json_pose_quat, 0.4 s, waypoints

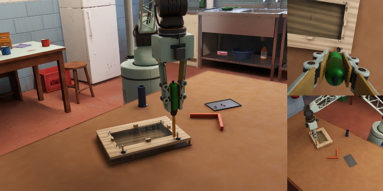R -164 -904 177, 0 2 -100, 100 6 1, 31. Base. Camera -535 -1809 574, 26 90 -35, 95 -30 -5
{"arm": {"position": [-0.164, -0.904, 0.177], "rotation": [0.005, -0.686, -0.728, -0.009], "gripper": 0.031}, "base": [0.000, 0.000, 0.000]}

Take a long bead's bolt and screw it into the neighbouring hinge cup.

{"arm": {"position": [-0.164, -0.904, 0.174], "rotation": [0.006, -0.685, -0.728, -0.010], "gripper": 0.020}}
